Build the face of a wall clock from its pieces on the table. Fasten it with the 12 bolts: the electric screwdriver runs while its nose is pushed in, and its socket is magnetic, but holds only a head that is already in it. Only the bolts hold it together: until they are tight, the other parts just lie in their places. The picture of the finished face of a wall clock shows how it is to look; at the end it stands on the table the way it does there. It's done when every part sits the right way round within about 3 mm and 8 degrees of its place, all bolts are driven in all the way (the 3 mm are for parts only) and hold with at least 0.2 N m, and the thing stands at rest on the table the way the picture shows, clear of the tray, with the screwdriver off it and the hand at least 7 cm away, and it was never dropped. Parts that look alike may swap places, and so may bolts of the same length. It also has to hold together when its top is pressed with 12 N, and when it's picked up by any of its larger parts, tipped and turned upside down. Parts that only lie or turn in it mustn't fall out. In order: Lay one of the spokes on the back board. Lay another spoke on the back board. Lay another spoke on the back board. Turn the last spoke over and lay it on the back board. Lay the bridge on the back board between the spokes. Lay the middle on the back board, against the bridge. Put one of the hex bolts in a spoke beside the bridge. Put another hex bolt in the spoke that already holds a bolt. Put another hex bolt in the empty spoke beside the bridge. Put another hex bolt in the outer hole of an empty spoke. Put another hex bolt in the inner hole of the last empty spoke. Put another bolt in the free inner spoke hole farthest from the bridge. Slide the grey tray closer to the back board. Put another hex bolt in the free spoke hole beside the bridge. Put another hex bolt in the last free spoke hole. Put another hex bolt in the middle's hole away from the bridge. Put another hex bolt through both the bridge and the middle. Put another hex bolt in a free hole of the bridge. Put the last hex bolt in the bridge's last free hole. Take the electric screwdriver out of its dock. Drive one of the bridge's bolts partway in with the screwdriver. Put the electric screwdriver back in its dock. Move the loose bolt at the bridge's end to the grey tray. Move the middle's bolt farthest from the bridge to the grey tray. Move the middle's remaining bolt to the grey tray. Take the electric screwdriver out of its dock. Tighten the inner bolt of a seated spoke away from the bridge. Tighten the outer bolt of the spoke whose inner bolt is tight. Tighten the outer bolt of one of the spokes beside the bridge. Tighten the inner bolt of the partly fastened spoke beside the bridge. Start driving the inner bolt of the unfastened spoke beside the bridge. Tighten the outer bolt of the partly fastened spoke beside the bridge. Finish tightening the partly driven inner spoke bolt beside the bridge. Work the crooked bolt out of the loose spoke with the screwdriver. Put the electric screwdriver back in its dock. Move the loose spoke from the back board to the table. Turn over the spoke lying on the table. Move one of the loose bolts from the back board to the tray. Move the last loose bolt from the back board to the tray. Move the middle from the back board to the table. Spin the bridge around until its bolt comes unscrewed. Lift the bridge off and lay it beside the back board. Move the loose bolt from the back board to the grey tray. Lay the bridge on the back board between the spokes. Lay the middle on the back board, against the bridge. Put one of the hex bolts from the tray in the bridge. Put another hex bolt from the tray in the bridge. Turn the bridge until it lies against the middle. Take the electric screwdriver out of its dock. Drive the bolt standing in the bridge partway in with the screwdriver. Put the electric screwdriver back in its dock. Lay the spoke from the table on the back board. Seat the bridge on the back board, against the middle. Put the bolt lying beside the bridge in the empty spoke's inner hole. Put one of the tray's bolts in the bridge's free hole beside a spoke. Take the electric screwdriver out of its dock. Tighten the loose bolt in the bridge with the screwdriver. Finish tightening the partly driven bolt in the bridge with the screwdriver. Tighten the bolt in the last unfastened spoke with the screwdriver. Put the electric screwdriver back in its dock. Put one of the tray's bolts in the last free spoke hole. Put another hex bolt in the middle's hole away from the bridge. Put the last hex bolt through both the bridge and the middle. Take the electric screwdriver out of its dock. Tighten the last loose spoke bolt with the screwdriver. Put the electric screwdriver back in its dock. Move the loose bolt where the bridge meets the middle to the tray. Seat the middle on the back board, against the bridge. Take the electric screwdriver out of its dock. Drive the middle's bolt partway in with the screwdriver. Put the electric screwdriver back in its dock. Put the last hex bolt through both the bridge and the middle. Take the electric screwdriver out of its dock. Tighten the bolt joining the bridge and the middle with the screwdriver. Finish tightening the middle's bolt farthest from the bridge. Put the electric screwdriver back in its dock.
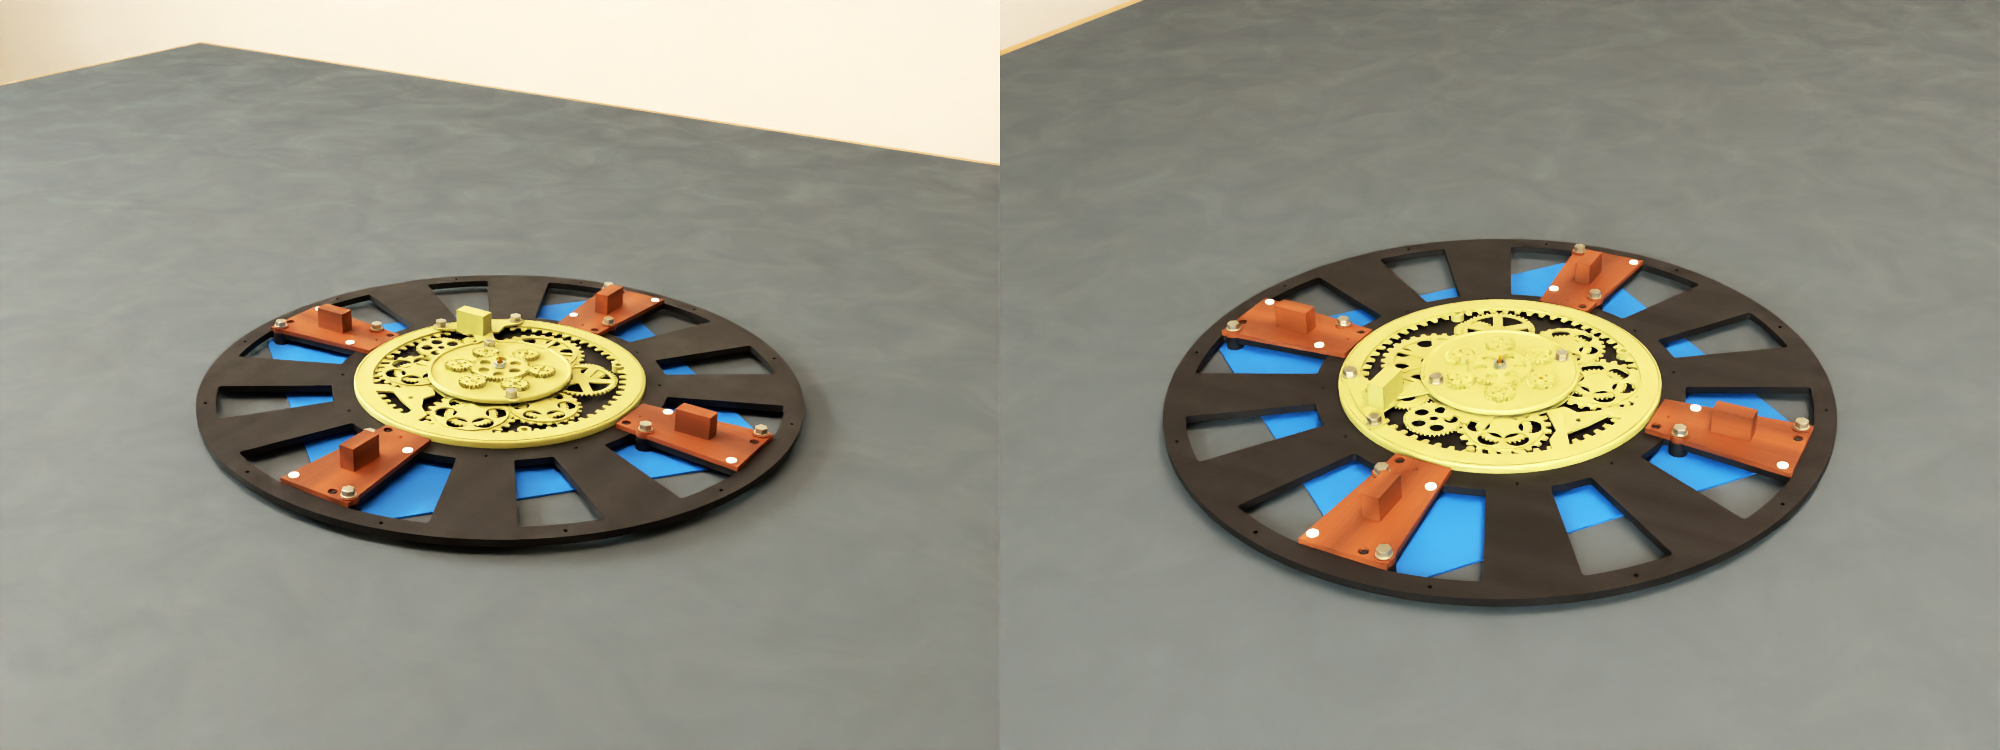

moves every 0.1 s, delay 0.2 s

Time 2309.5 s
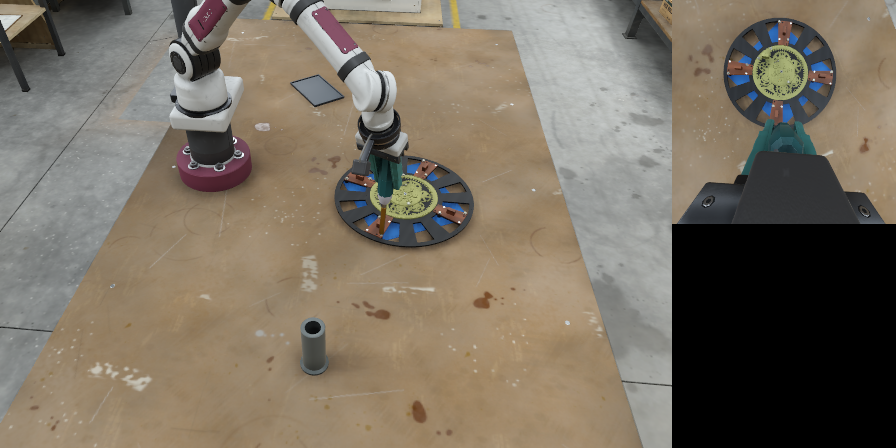C543 R528661452518593531586500448028

hold
R499500501
hold
R499500501
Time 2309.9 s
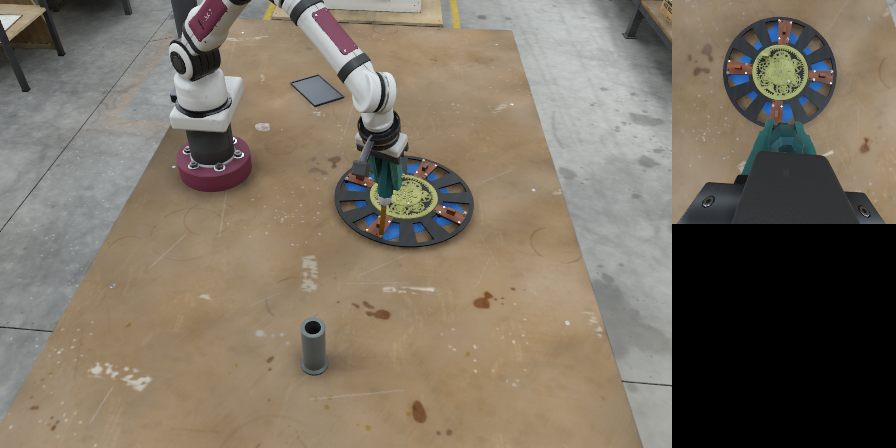C543 R528661452518593531586500448028

R499500501
hold
R500500500
hold
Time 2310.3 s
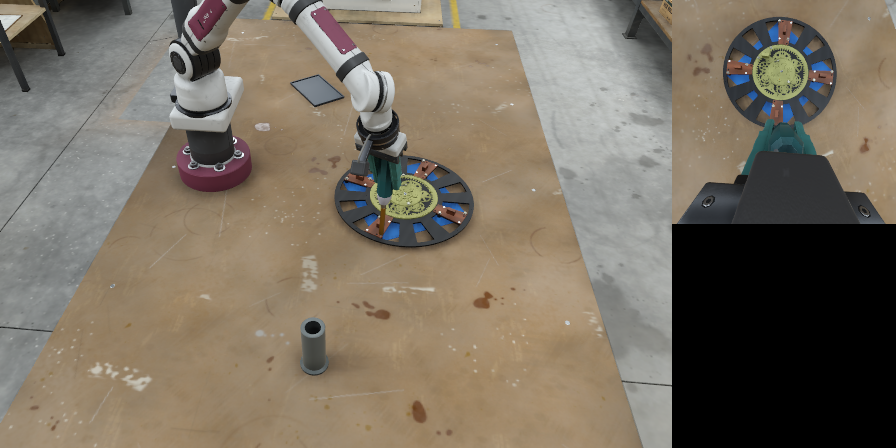C543 R528661452519593531586500448028

hold
hold
R500501500
hold
hold
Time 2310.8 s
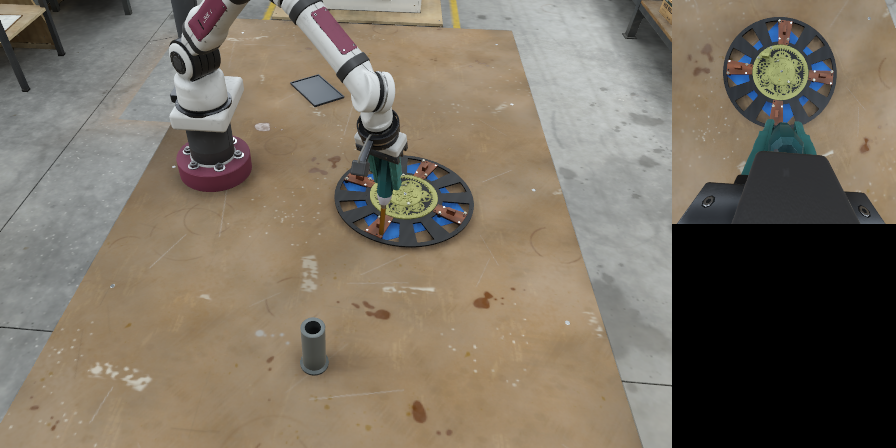C543 R528661452519593531586500448028

hold
hold
hold
hold
